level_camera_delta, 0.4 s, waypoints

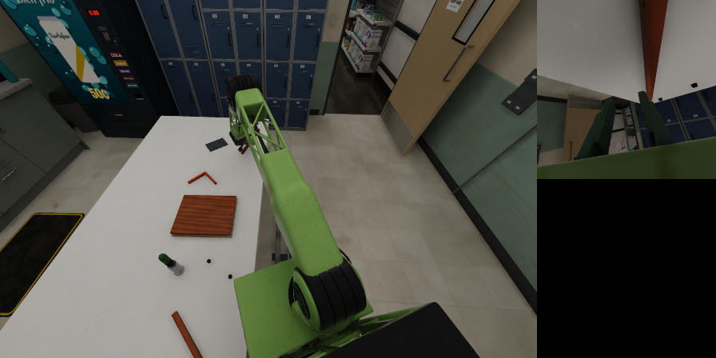R -113 907 1115, 30 71 64, -91 0 42, 38. Base. Head -19 50. Camera 964, 0 77 64, 100 0 0

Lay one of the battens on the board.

R458519513500495500500 B500500500 E501500
